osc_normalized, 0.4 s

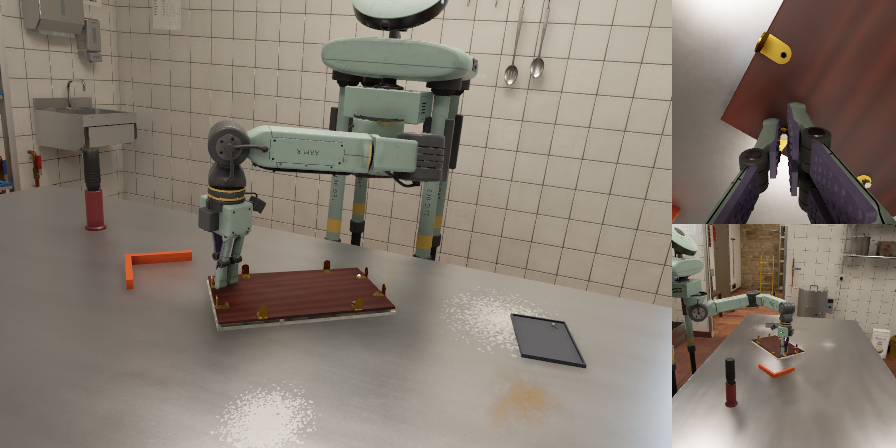R 760 -124 35, -4 -5 -100, 34 94 -6, 5. Base. Camera 1493 331 403, -91 -30 -29, -34 94 8

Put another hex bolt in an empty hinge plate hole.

[0.007, 0.005, 0.006, 0.004, -0.001, 0.002, 0.66, 0.000, 0.000, 0.000]
